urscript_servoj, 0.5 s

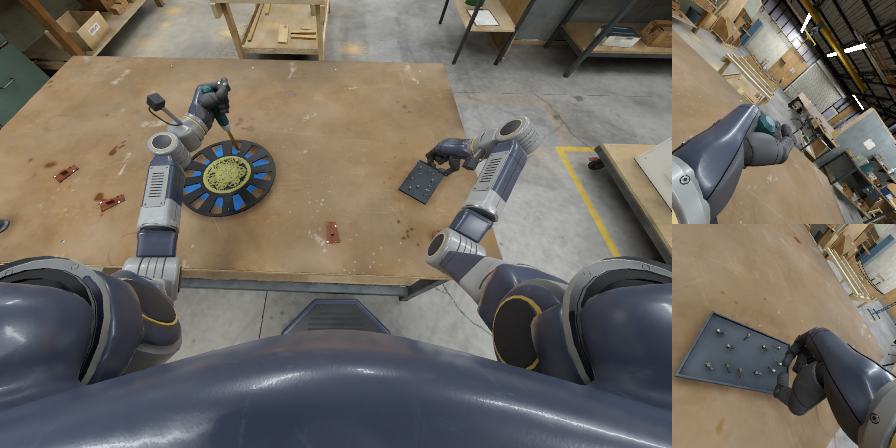R joints 17 39 15 68 25 -91 -65, 570 -322 781, 0 0 -100, 78 63 0, 2, tips 17 35 106, 19 59 108, 6 44 74, -10 40 66, -21 39 59. L joints 50 42 -48 66 114 -31 4, 687 272 968, 49 -87 -1, -87 -49 -8, 0, tips 34 -65 102, 21 -40 66, 6 -39 66, -9 -33 63, -22 -32 59. Torso joints 511. Base. Head 0 64. Camera 96 0 1351, 44 0 -90, 0 -100 0
servoj([0.2928, 0.6814, 0.2651, 1.1930, 0.4359, -1.5946, -1.1326]) # right
rq_move(251) # right
set_thumb([0.017, 0.035, 0.106]) # right
set_index([0.019, 0.059, 0.108]) # right
set_middle([0.006, 0.044, 0.074]) # right
set_ring([-0.010, 0.040, 0.066]) # right
set_little([-0.021, 0.039, 0.059]) # right
servoj([0.8794, 0.7339, -0.8327, 1.1465, 1.9971, -0.5483, 0.0623]) # left
rq_move(255) # left
set_thumb([0.034, -0.065, 0.102]) # left
set_index([0.021, -0.040, 0.066]) # left
set_middle([0.006, -0.039, 0.066]) # left
set_ring([-0.009, -0.033, 0.063]) # left
set_little([-0.022, -0.032, 0.059]) # left
set_torso([0.511])
set_base([0.000, 0.000, 0.0000])
set_head([0.0008, 1.1113])

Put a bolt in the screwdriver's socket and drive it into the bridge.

servoj([0.2929, 0.6810, 0.2653, 1.1949, 0.4363, -1.5958, -1.1324]) # right
rq_move(250) # right
servoj([0.8848, 0.7339, -0.8383, 1.1548, 1.9905, -0.5456, 0.0720]) # left
set_thumb([0.034, -0.068, 0.100]) # left
set_index([0.021, -0.046, 0.056]) # left
set_middle([0.005, -0.045, 0.055]) # left
set_ring([-0.011, -0.042, 0.056]) # left
set_little([-0.023, -0.042, 0.048]) # left
set_head([-0.0015, 1.1104])
